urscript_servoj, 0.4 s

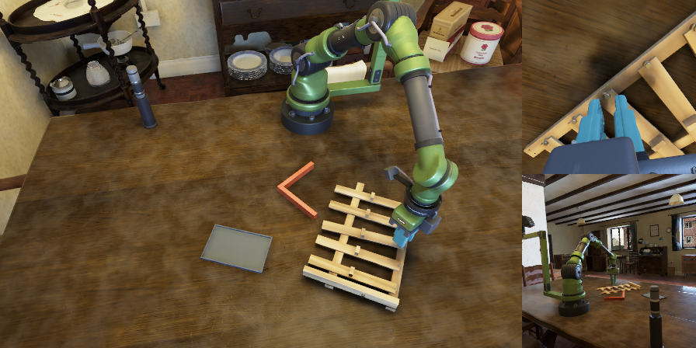R joints -25 47 -20 80 0 66 -46, 497 108 803, 0 0 -100, 49 -87 0, 15. Camera 884 -242 1508, -66 6 -74, 14 99 -4
servoj([-0.4337, 0.8141, -0.3488, 1.3933, -0.0087, 1.1590, -0.8090])
rq_move(213)

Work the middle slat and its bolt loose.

servoj([-0.4317, 0.8274, -0.3440, 1.3990, 0.0019, 1.1340, -0.8026])
